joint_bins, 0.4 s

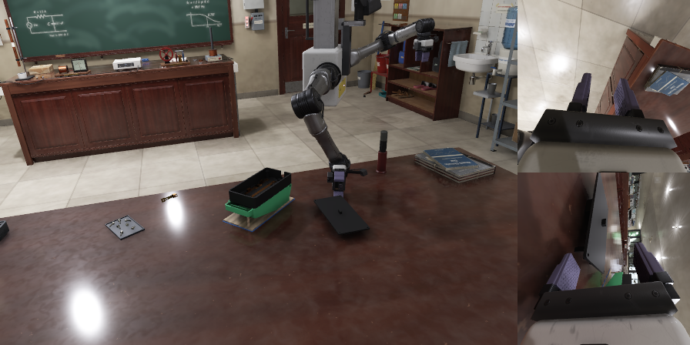R joints 8 92 -75 114 -4 -98 65, 197 -682 63, 16 -97 -19, 4 -19 98, 87. L joints 109 56 -84 106 107 -107 93, 471 300 416, 1 1 -100, 64 -77 0, 39. Torso joints 308. Base. Camera 427 -2092 779, -34 85 -41, 94 35 -6

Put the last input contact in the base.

129 143 131 161 132 109 125 224 128 128 128 128 128 128 128 107 128 128 128 128
